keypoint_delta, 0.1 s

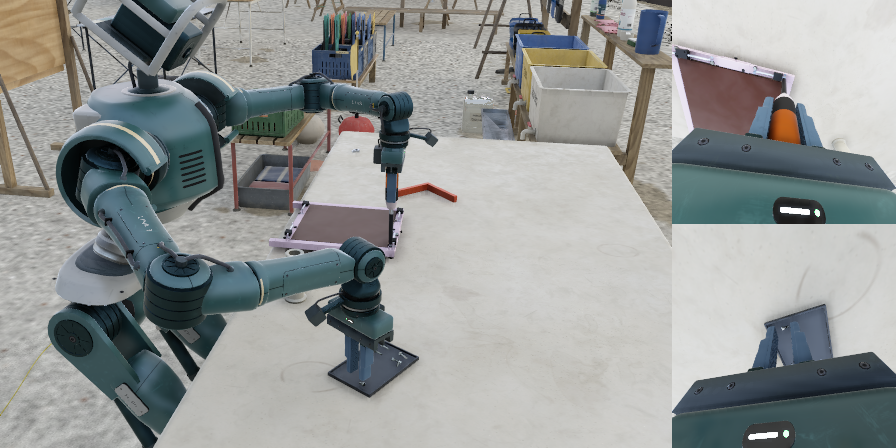R 44 695 952, 0 100 0, -69 0 73, 19. L 135 578 1467, 0 100 0, -17 0 -99, 30. Base. Camera 738, 0 41 91, 100 -1 0

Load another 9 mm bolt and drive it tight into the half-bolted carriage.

R500501500500499500500499500 L500501501504500530494500470 B500500500
